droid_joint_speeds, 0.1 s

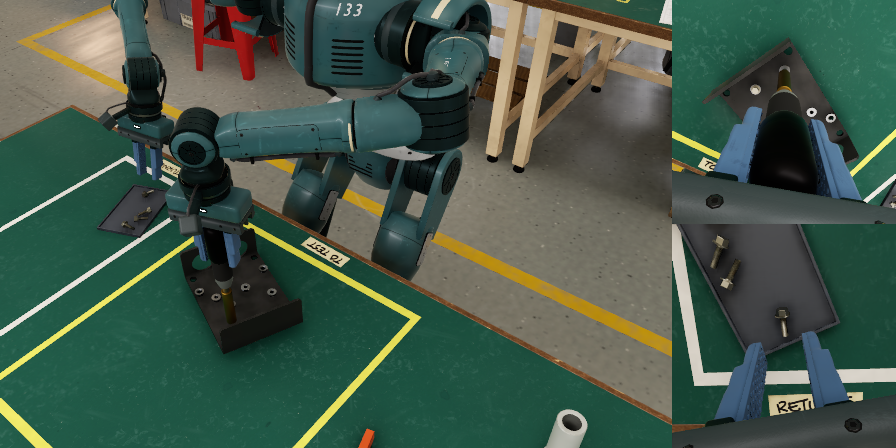R joints 73 82 -99 133 -119 65 48, 331 -304 56, 20 4 -98, 17 -99 0, 30. L joints 102 27 -103 84 -77 84 -105, 512 115 194, -2 -1 -100, 33 -94 0, 36. Torso joints 359. Base. Camera 961 697 867, -59 -47 -65, -62 79 -1

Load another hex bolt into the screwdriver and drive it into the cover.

[0.00, 0.00, 0.00, 0.00, 0.00, 0.00, 0.00, 0.73, -0.04, -0.02, -0.01, -0.02, -0.03, -0.04, 0.00, 1.00, 0.000, 0.000, 0.000, 0.00]
